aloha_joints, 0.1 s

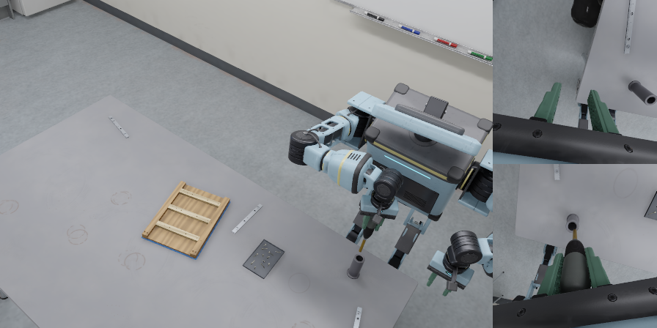R joints 126 13 -81 103 -78 99 62, 405 5 1044, -1 0 -100, 50 -87 -1, 31. L joints 127 56 -89 114 -80 97 58, 455 269 1012, 0 0 -100, 0 -100 0, 40. Torso joints 408. Base. Camera 1440 182 2212, -59 -40 -70, -61 79 7
[2.216, 0.982, -1.546, 1.986, -1.403, 1.688, 1.019, 0.37, 2.194, 0.225, -1.406, 1.805, -1.364, 1.727, 1.089, 0.28, 0.408, 0.000, 0.000, 0.000]

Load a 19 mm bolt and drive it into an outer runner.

[2.216, 0.980, -1.546, 1.987, -1.403, 1.689, 1.021, 0.37, 2.195, 0.227, -1.404, 1.807, -1.362, 1.728, 1.090, 0.00, 0.408, 0.000, -0.012, 0.004]
